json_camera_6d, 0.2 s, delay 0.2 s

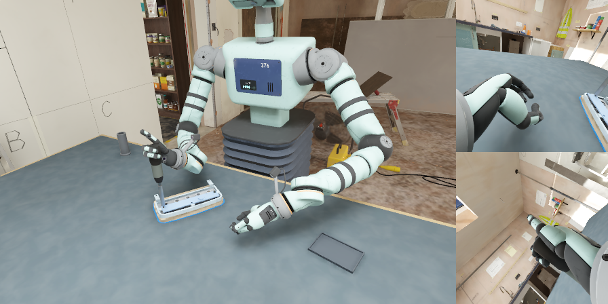R -204 1 719, 1 3 -100, -98 -19 -1, 0, tips 60 77 66, 18 31 72, 4 22 60. L 17 184 723, -69 33 64, 52 -39 76, 6, tips 15 -26 90, 15 -53 92, 6 -37 62. Base. Camera 549, -4 -90 -44
{"right": {"position": [-0.204, 0.001, 0.719], "rotation": [0.194, -0.981, -0.027, -0.981, -0.193, -0.012], "gripper": 0.000, "thumb": [0.060, 0.077, 0.066], "index": [0.018, 0.031, 0.072], "middle": [0.004, 0.022, 0.060]}, "left": {"position": [0.017, 0.184, 0.723], "rotation": [-0.504, -0.858, -0.098, 0.519, -0.392, 0.759], "gripper": 0.006, "thumb": [0.015, -0.026, 0.090], "index": [0.015, -0.053, 0.092], "middle": [0.006, -0.037, 0.062]}, "base": [0.000, 0.000, 0.000]}

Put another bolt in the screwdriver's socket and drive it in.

{"right": {"position": [-0.203, 0.005, 0.721], "rotation": [0.193, -0.981, -0.029, -0.981, -0.193, -0.012], "gripper": 0.000, "thumb": [0.054, 0.081, 0.067], "index": [0.018, 0.030, 0.062], "middle": [0.004, 0.024, 0.051]}, "left": {"position": [0.017, 0.184, 0.723], "rotation": [-0.505, -0.857, -0.099, 0.518, -0.393, 0.760], "gripper": 0.006, "thumb": [0.015, -0.026, 0.090], "index": [0.014, -0.053, 0.092], "middle": [0.006, -0.037, 0.062]}, "base": [0.000, 0.000, 0.000]}
